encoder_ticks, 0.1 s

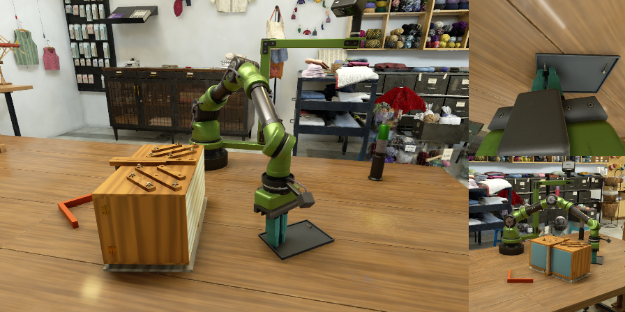R joints -43 57 -18 65 -1 69 133, 467 307 15, 2 3 -100, -78 63 0, 11. Camera 1021 324 400, -93 -19 -33, -21 98 1
1562,2695,1842,2790,2042,2833,3562,11

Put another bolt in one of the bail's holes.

1564,2697,1843,2788,2042,2833,3560,0
